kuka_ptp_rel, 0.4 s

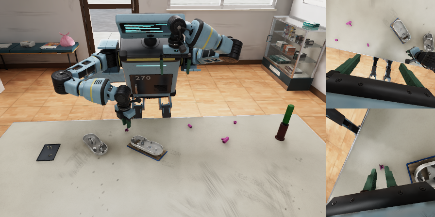R joints 118 39 -96 120 -87 86 -56, 394 -141 50, -17 0 -99, 68 72 -12, 23. L joints 144 28 -71 101 117 -113 83, 418 110 364, 0 0 -100, 0 -100 0, 110. Torso joints 340. Camera 1402 -4 785, -84 5 -54, 6 100 0

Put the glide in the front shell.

R: PTP_REL {A1 -1.11, A2 -2.84, A3 -3.14, A4 0.82, A5 -6.39, A6 1.22, A7 3.83}
L: PTP_REL {A1 0.00, A2 0.04, A3 0.02, A4 0.05, A5 0.02, A6 0.00, A7 0.02}
